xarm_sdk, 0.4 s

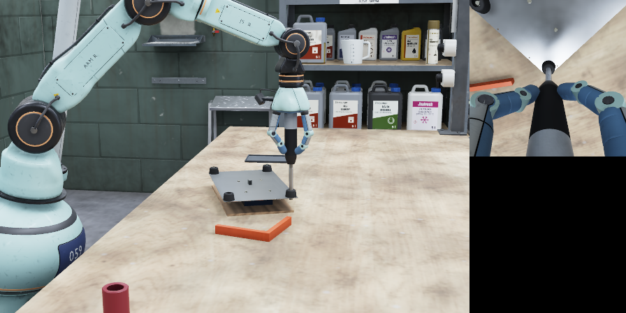R 525 180 922, 0 -1 -100, 83 56 -1, 24, tips 0 -19 146, 19 10 146, -17 10 146. Base. Camera 680 -1401 1244, -18 96 -21, 98 18 -1
arm.set_servo_cartesian([525.4, 180.2, 922.0, -179.5, 0.7, 124.3])
arm.set_gripper_position(142)
arm.move_thumb(0.0, -18.5, 145.6)
arm.move_index(18.5, 9.7, 146.0)
arm.move_middle(-17.3, 10.4, 145.8)
base.move(0.0, 0.0, 0.0)

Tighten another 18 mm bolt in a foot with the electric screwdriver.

arm.set_servo_cartesian([524.7, 179.2, 923.2, -179.1, 0.7, 124.3])
arm.set_gripper_position(54)
arm.move_thumb(0.0, 8.2, 128.5)
arm.move_index(-16.7, -9.6, 118.4)
arm.move_middle(16.8, -9.9, 118.3)
base.move(0.0, -0.2, 0.0)
